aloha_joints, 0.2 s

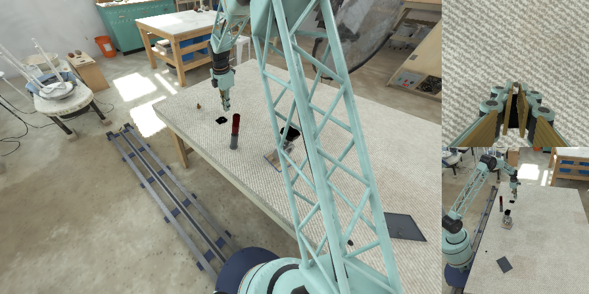R joints -27 48 81 -11 50 82, 871 364 82, 9 -12 -99, -75 -66 1, 8. Torso joints 10. Base. Head 12 50. Camera 55 226 675, 63 13 -77, 21 -98 0
[-0.463, 0.839, 1.415, -0.190, 0.870, 1.431, 0.05, 0.010, 0.000, 0.000, 0.000, 0.210, 0.874]

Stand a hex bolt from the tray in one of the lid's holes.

[-0.476, 0.841, 1.431, -0.184, 0.839, 1.445, 0.03, 0.010, 0.000, 0.000, 0.000, 0.209, 0.875]
